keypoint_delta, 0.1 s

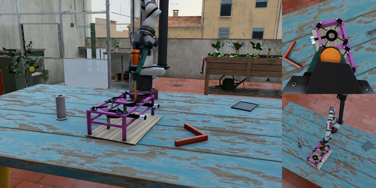R -26 132 919, -29 89 -34, -76 0 65, 35. Camera 364, 0 24 97, 100 -1 0

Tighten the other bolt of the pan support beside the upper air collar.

R500504499491500509506500496
